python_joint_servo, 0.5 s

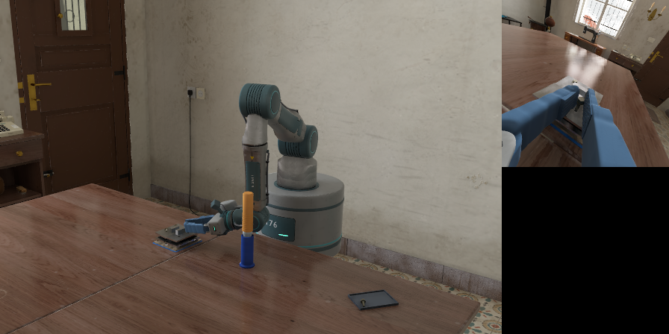R joints -10 56 128 -95 77 0, 459 -169 824, 24 -94 -24, -96 -27 8, 12. Torso joints 142. Base. Camera 1752 979 1505, -79 -55 -27, -57 82 1
arm.servo_j([-0.173, 0.977, 2.232, -1.665, 1.341, -0.008])
arm.gripper.move(0.012)
torso.move(0.142)
base.move(0.000, 0.000, 0.000)

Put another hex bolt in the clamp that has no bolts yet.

arm.servo_j([-0.173, 0.984, 2.229, -1.665, 1.341, -0.004])
arm.gripper.move(0.008)
